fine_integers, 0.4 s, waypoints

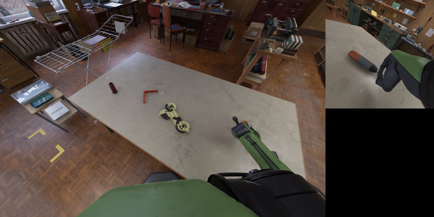R 334 -551 814, 12 -19 -97, -17 -97 17, 0, tips 18 41 106, 19 54 107, 7 45 64, -10 42 57. Base. Head -5 54. Camera 124 -6 1481, 59 -5 -81, -9 -100 0
33408,-55113,81395,29451,-2391,2010,0,1847,4079,10572,1949,5367,10703,658,4490,6381,-1026,4229,5664,0,0,0,-860,9408

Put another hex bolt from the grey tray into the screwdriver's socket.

28918,-57428,80558,28720,-3654,1837,0,1887,4264,10436,1934,5112,10555,658,4417,6408,-1028,4221,5662,4,0,98,-866,9401
